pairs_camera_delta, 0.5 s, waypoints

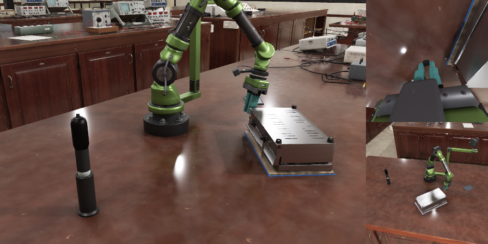R 252 -47 1310, -20 94 28, 33 34 -88, 15. Camera 479, 0 -94 -35

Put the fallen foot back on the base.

position x=-3 y=-24 z=-48 rotation rx=-13.8 ry=-22.8 rz=+21.5 grip=-3
